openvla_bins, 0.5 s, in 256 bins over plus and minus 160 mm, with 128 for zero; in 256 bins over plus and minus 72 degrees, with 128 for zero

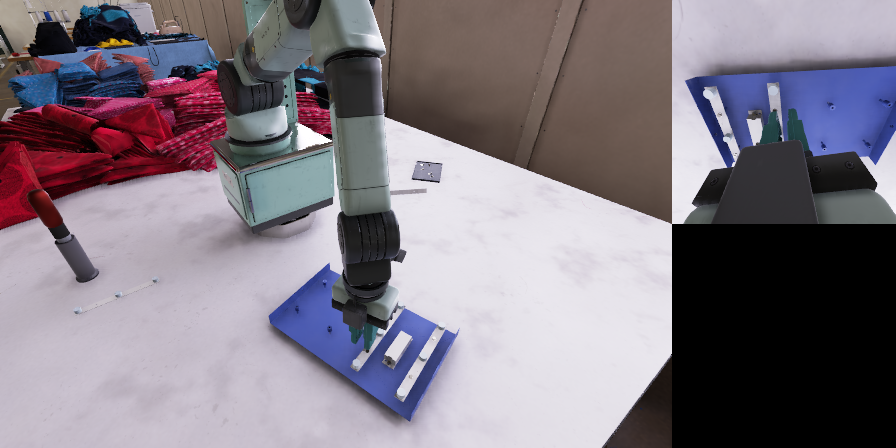R 48 196 578, 3 81 58, -87 -27 42, 14. Camera 553, -3 -82 -58

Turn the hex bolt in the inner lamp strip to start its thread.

131 131 123 125 48 71 38
